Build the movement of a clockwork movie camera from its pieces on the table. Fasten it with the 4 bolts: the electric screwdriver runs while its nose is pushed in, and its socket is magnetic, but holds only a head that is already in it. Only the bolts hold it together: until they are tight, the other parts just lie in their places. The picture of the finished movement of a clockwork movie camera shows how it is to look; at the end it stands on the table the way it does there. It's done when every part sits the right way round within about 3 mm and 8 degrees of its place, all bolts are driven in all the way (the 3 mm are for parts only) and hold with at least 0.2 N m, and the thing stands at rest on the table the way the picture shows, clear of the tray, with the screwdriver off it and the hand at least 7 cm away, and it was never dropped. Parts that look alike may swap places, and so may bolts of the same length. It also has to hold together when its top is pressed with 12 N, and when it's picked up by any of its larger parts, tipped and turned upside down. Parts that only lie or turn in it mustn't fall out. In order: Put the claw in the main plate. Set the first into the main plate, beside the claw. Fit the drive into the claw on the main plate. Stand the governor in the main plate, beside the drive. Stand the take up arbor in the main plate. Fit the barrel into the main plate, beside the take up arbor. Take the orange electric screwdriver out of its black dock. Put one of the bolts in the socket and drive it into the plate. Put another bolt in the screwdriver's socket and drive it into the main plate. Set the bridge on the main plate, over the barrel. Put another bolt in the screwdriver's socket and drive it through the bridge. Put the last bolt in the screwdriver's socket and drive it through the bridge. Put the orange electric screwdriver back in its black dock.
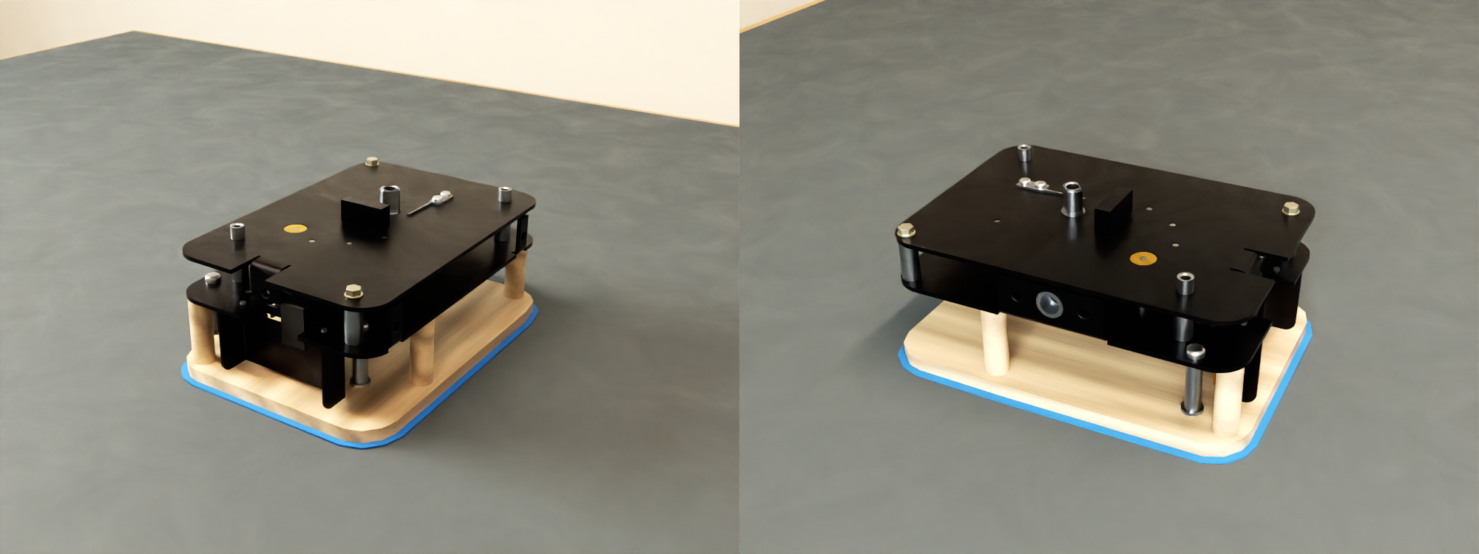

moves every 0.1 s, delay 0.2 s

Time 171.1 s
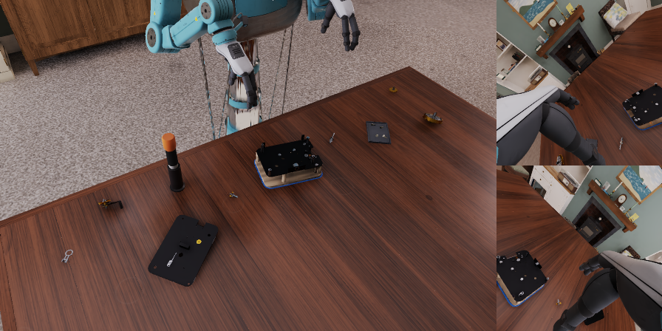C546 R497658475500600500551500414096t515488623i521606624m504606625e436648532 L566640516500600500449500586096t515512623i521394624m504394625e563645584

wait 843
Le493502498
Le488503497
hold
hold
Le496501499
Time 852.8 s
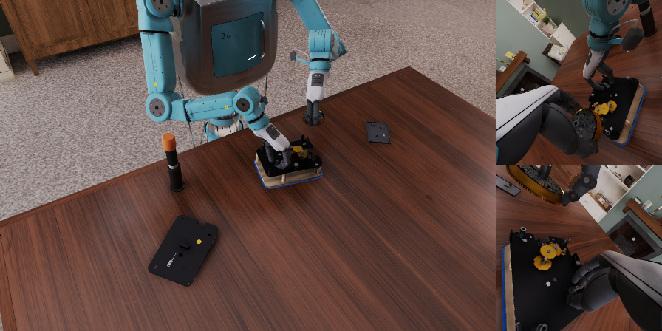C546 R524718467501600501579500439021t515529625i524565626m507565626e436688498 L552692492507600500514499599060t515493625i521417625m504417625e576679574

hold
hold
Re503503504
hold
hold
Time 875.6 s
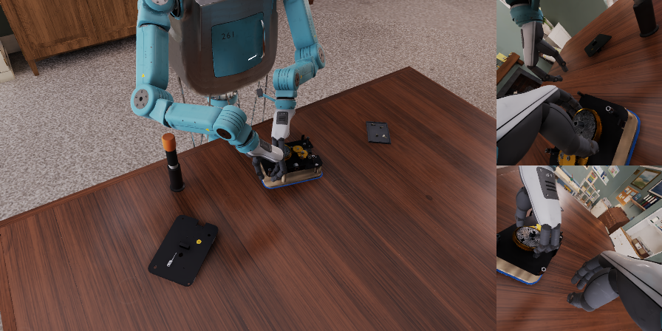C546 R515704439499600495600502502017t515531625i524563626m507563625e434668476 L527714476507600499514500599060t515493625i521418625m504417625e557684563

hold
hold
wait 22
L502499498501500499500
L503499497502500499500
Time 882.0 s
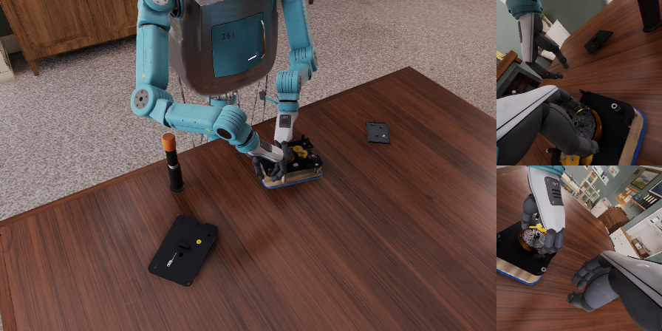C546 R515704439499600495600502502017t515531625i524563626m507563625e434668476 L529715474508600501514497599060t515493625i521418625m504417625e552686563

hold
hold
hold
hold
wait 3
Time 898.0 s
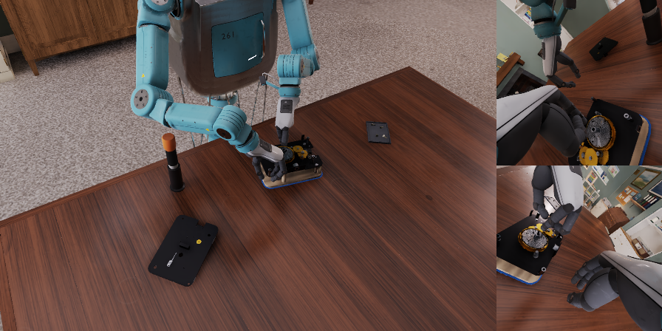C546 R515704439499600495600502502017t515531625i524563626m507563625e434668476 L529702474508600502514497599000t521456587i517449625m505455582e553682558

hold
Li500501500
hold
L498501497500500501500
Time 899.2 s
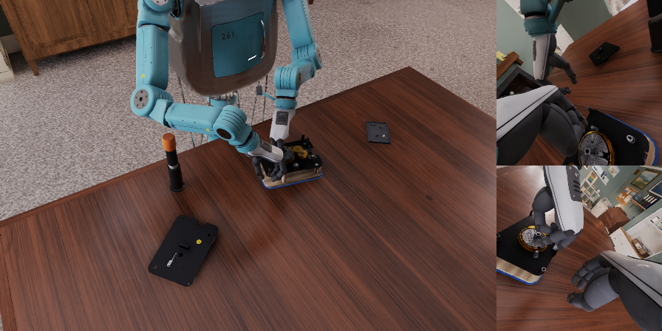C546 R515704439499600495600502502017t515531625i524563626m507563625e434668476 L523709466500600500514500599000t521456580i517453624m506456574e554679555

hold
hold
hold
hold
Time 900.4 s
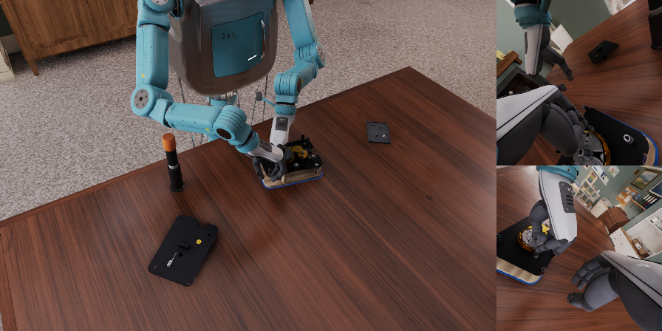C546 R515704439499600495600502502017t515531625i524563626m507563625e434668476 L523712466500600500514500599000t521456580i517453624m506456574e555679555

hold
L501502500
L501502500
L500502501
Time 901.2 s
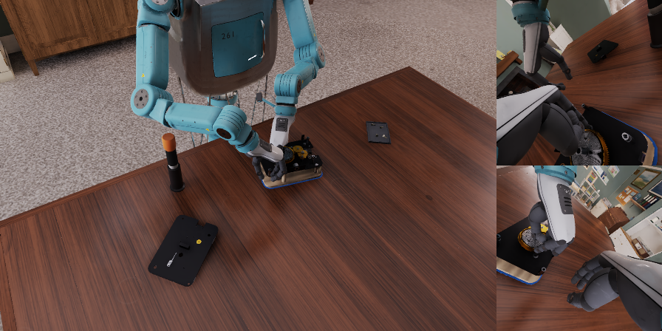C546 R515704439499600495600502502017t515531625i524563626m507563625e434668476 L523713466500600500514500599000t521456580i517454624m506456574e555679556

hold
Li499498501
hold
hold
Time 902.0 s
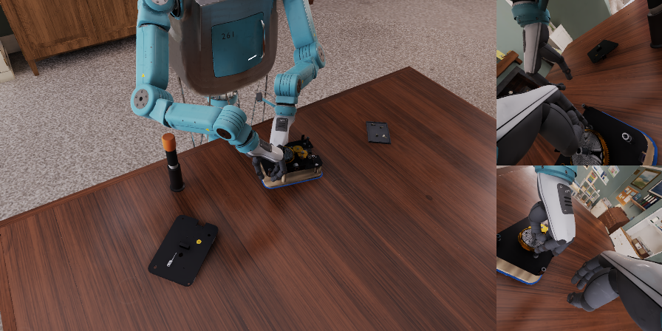C546 R515704439499600495600502502017t515531625i524563626m507563625e434668476 L523713466500600500514500599000t521456580i517453624m506456574e555679556

L501492499
L500485500i500499500
L500479500
L500478500
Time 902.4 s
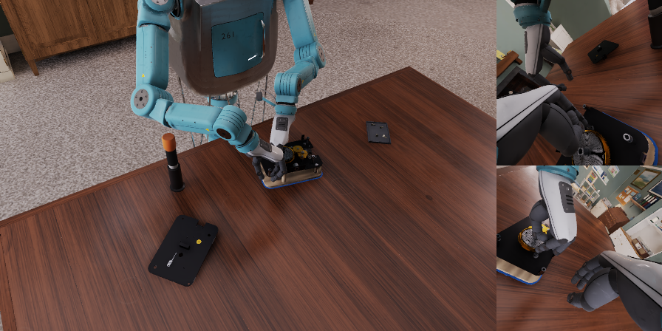C546 R515704439499600495600502502017t515531625i524563626m507563625e434668476 L524711466500600500514500599000t521456580i517452624m506456574e556678555

L500482500i500498501
L500489500i500498501
L500495500
hold
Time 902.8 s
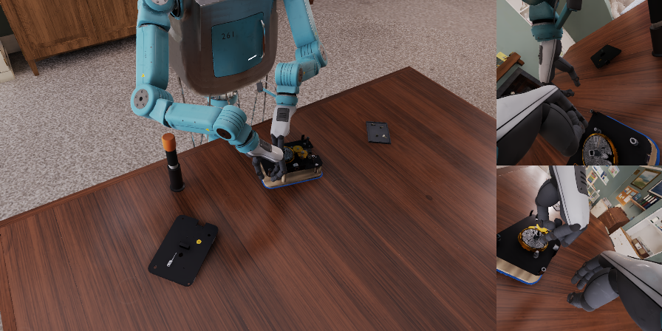C546 R515704439499600495600502502017t515531625i524563626m507563625e434668476 L524702466500600500514500599000t521456580i518454624m506456574e557676553

hold
hold
Le495503501
hold
hold
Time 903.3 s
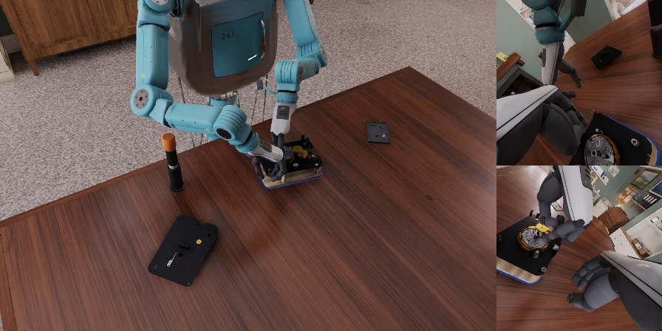C546 R515704439499600495600502502017t515531625i524563626m507563625e434668476 L524702466500600500514500599000t521456580i518452625m506456574e556677553

hold
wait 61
L500504499
L499510499e504500502
L499516500e508499502
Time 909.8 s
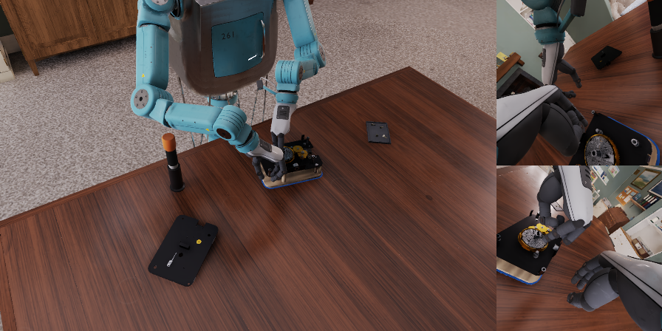C546 R515704439499600495600502502017t515531625i524563626m507563625e434668476 L524702466500600500514500599000t521456580i518452625m506456574e555677553

L501519500
L501517499
L500513499
L500507500
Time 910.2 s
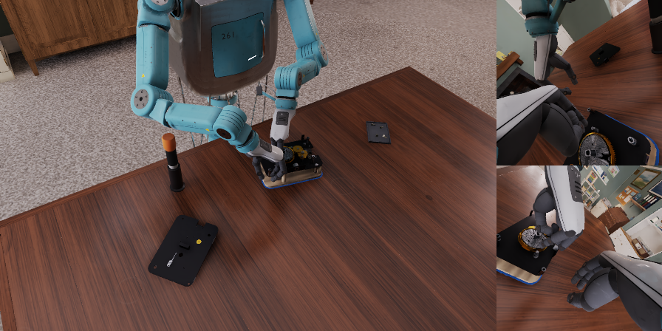C546 R515704439499600495600502502017t515531625i524563626m507563625e434668476 L524709466500600500514500599000t521456580i518452625m506456574e557678554

hold
hold
L500500500
hold
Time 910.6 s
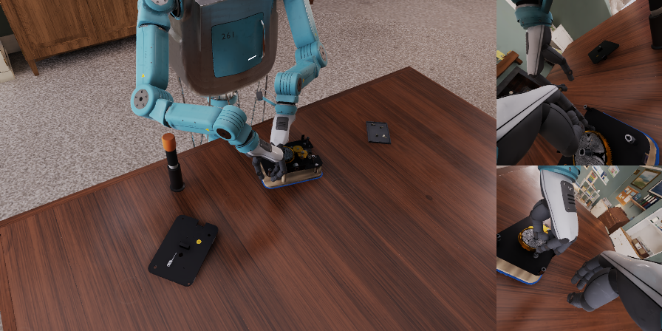C546 R515704439499600495600502502017t515531625i524563626m507563625e434668476 L524711466500600500514500599000t521456580i518452625m506456574e557678555

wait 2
L500501500
hold
L499502500
L499502500500500501500
hold
L500501500
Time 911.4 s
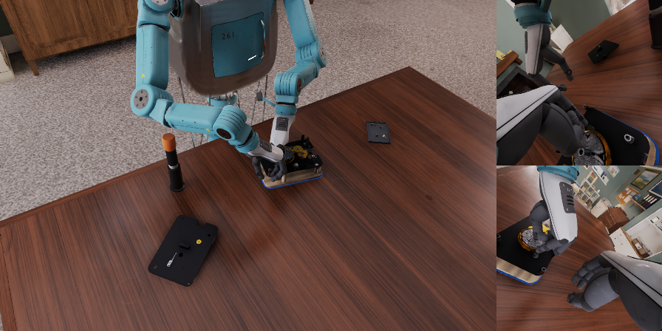C546 R515704439499600495600502502017t515531625i524563626m507563625e434668476 L523712466499600500514500599000t521456580i518452625m506456574e556678555

L500502500
hold
L500501501
L500501501
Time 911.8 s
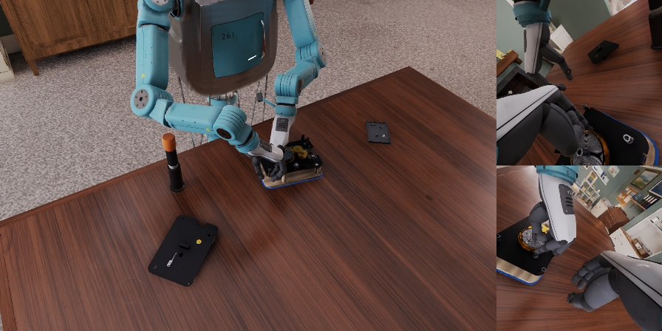C546 R515704439499600495600502502017t515531625i524563626m507563625e434668476 L523713466499600500514500599000t521456580i518452625m506456574e556679555

L500502500i499500500
L500503500
hold
hold
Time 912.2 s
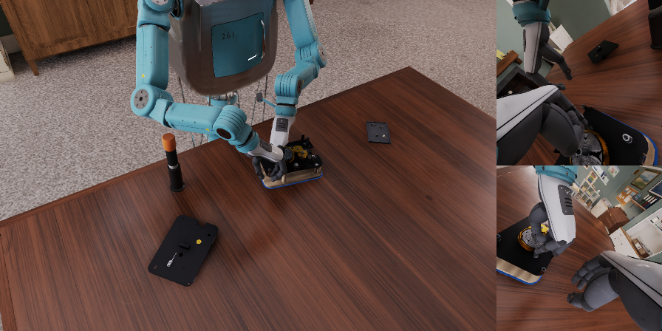C546 R515704439499600495600502502017t515531625i524563626m507563625e434668476 L523713466499600500514500599000t521456580i517453624m506456574e556679555

L500500500
Li500499500
hold
hold
L500500500
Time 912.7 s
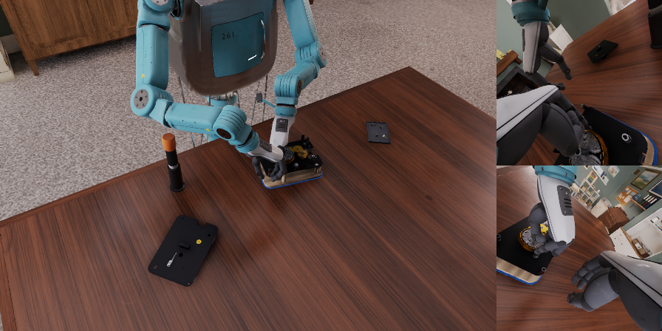C546 R515704439499600495600502502017t515531625i524563626m507563625e434668476 L523713466499600500514500599000t521456580i517453624m506456574e556679555

Li500498501
hold
hold
Li499498501
L500496500
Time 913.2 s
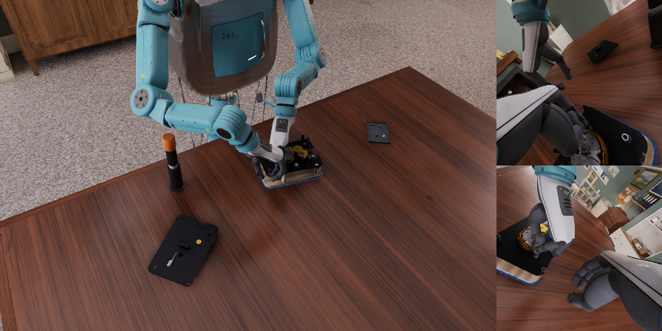C546 R515704439499600495600502502017t515531625i524563626m507563625e434668476 L523713466499600500514500599000t521456580i518454624m506456574e556679555

L500491500
L500484500
L500478500
L500478500
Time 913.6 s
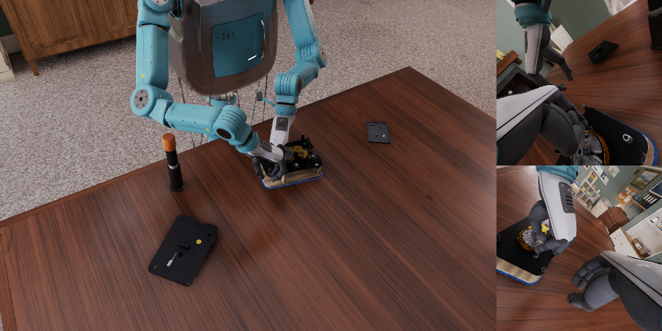C546 R515704439499600495600502502017t515531625i524563626m507563625e434668476 L523711466499600500514500599000t521456580i517453624m506456574e557678555

L500483500
L500491499
L500497499
hold
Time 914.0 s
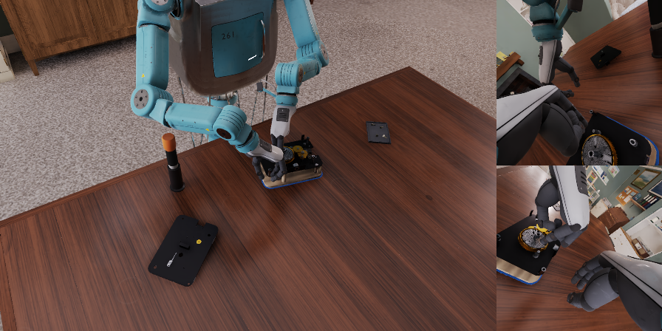C546 R515704439499600495600502502017t515531625i524563626m507563625e434668476 L523702466499600500514500599000t521456580i517453624m506456574e558676553

hold
Le495503502
hold
hold
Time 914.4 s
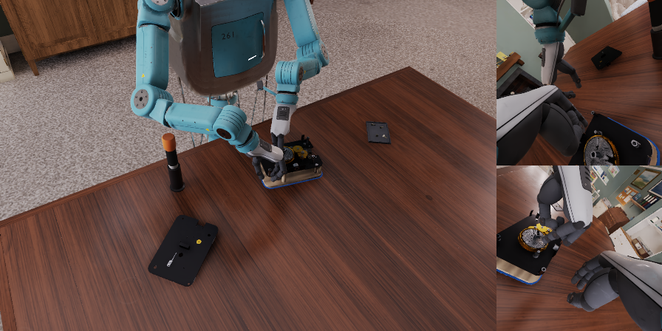C546 R515704439499600495600502502017t515531625i524563626m507563625e434668476 L523702466499600500514500599000t521456580i517453624m506456574e557676553

hold
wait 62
L500504501
L501510501
L501516501500500499500
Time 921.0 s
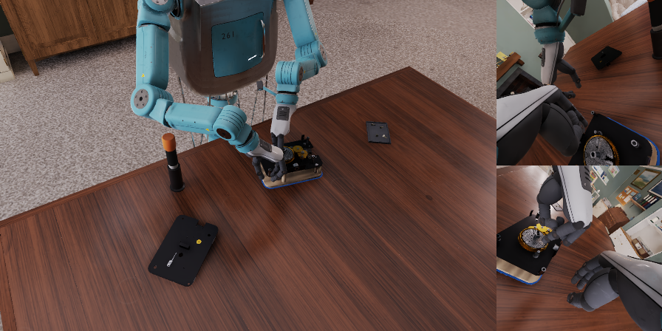C546 R515704439499600495600502502017t515531625i524563626m507563625e434668476 L523703466499600500514500599000t521456580i517453624m506456574e556677553

L500519500
L500517500
L500512500
L500507500
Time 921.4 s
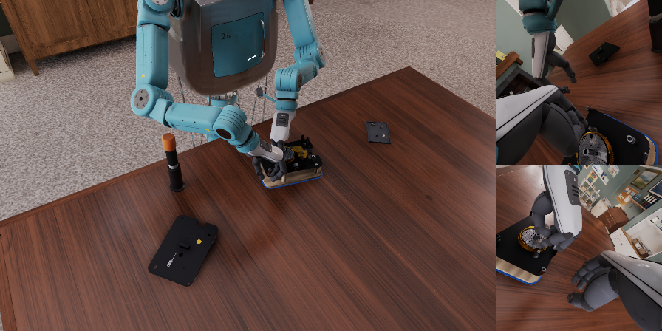C546 R515704439499600495600502502017t515531625i524563626m507563625e434668476 L524710466500600500514500599000t521456580i517453624m506456574e555679555

hold
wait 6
L500501500
hold
L500502500
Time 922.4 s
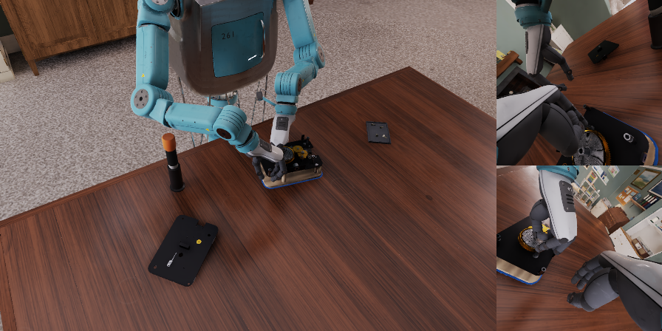C546 R515704439499600495600502502017t515531625i524563626m507563625e434668476 L524712466500600500514500599000t521456580i517453624m506456574e555679556

hold
L500501500
L500501500
L500502499
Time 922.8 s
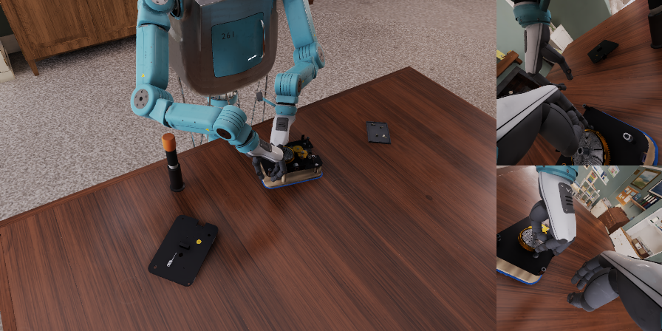C546 R515704439499600495600502502017t515531625i524563626m507563625e434668476 L524712466500600500514500599000t521456580i517453624m506456574e555679556

hold
L500501500
hold
hold
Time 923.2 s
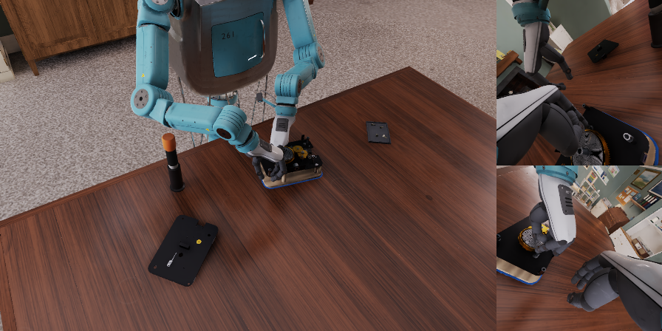C546 R515704439499600495600502502017t515531625i524563626m507563625e434668476 L524713466500600500514500599000t521456580i517454624m506456574e555679556

hold
Li500497501
L500501500
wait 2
L500498500
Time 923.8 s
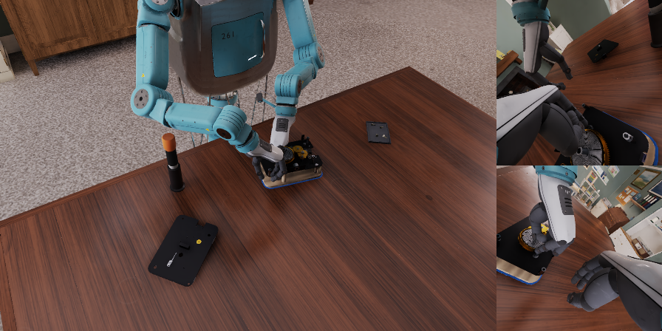C546 R515704439499600495600502502017t515531625i524563626m507563625e434668476 L524713466500600500514500599000t521456580i518453624m506456574e555679556

L500494500i499498501
L500487499i499499500
L500480500
L500477500i500501500
L500481500
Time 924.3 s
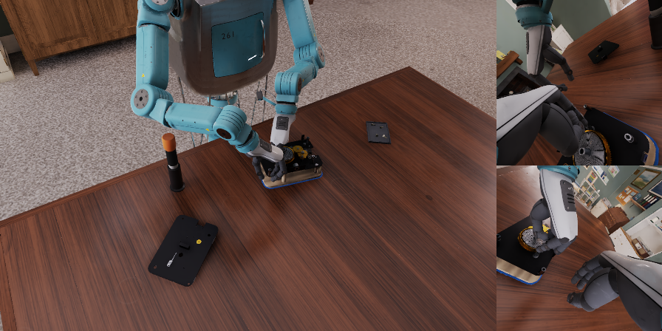C546 R515704439499600495600502502017t515531625i524563626m507563625e434668476 L524709466500600500514500599000t521456580i517452625m506456574e556678555

L500487500
L500494500
hold
hold
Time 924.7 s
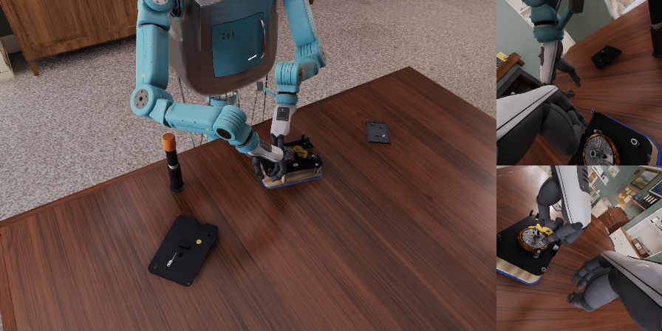C546 R515704439499600495600502502017t515531625i524563626m507563625e434668476 L524702466500600500514500599000t521456580i517452625m506456574e556677553

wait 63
L503500503
L507501508
L512503514
L518505521
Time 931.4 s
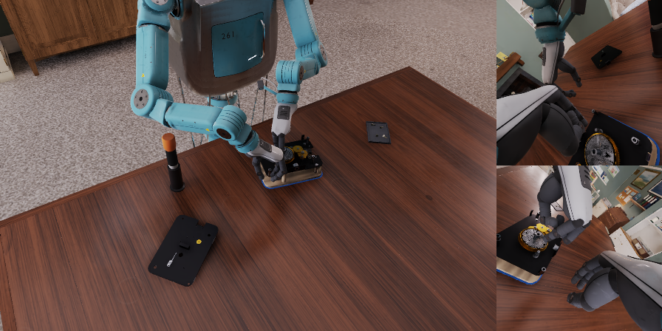C546 R515704439499600495600501502017t515531625i524563626m507563625e434668476 L525702468500600500514500599000t521456580i517452625m506456574e557677554

L522506525
L523506526500500501500e524507526
L519509522
L512515514e513503517
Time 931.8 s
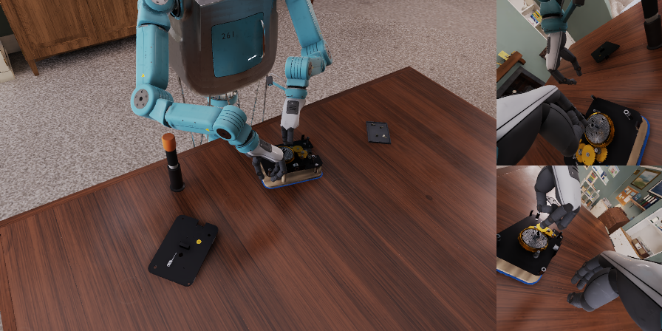C546 R515704439499600495600501502017t515531625i524563626m507563625e434668476 L534704478500600499514501599000t521456580i517452624m506456574e565681564

L506516507
L503514503
L501509500
hold
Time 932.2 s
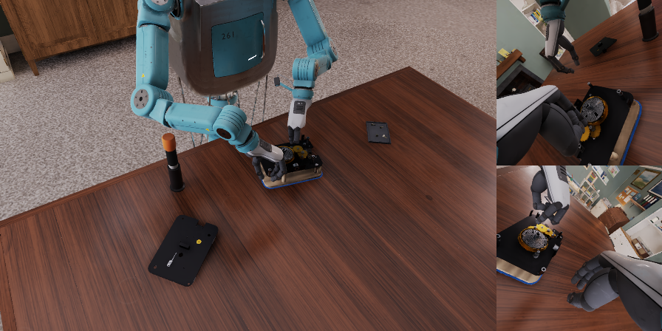C546 R515704439499600495600501502017t515531625i524563626m507563625e434668476 L537710482499600499514501599000t521456580i517452624m506456574e569683570

hold
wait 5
L499501500
L499502500
L500502500
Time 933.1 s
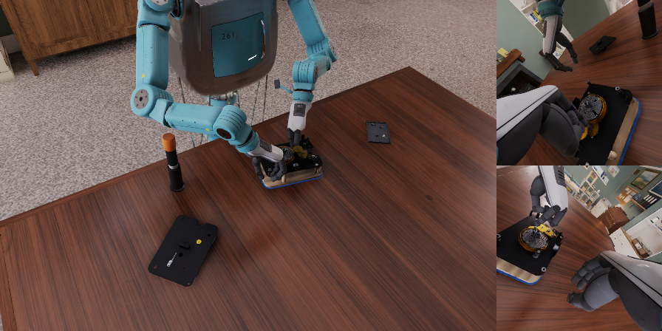C546 R515704439499600495600502502017t515531625i524563626m507563625e434668476 L537711482499600499514501599000t521456580i517452624m506456574e569683570

L500502500
L500502500
L499502500
L499502500
